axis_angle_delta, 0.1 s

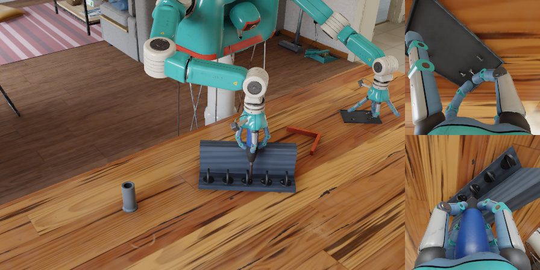R 494 -365 919, 0 1 -100, -75 66 0, 28, tips 0 -20 123, 20 0 122, 0 21 123, -21 0 122. L 546 316 779, 0 0 -100, -61 79 0, 4, tips 0 9 111, 95 0 110, 0 -9 111, -92 0 112. Base. Camera 1240 -1269 1702, -62 57 -54, 68 73 0

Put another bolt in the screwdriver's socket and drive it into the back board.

right position: 0.0 0.0 0.1; gripper: 1.3; thumb: 0.0 3.2 -2.3; index: -4.1 0.2 -3.5; middle: 0.1 -4.2 -3.4; ring: 4.0 0.3 -3.2
left position: 0.0 0.0 0.0; gripper: 0.5; thumb: 0.0 0.0 0.0; index: 0.2 0.0 -0.2; middle: 0.0 0.0 0.0; ring: -0.4 0.0 -0.4
base: 0.0 0.0 0.0
